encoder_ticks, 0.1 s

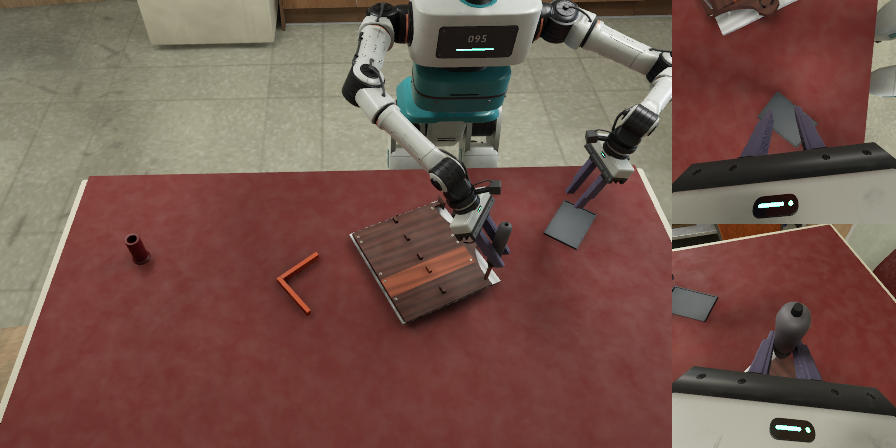R joints 97 15 -112 59 -55 40 150, 669 16 148, 32 56 -77, 87 -50 0, 31. L joints 74 59 -68 101 -87 88 -39, 472 254 129, 4 -26 -97, -98 -17 0, 40. Torso joints 311. Base. Camera 1405 -358 1235, -61 -1 -79, 0 100 -2
3156,2221,779,2722,1427,2505,3760,31,2889,2717,1270,3197,1060,3044,1602,40,311,0,0,2048

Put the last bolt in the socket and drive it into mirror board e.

3148,2221,778,2721,1426,2498,3755,0,2889,2716,1270,3195,1060,3045,1601,40,311,0,0,2048
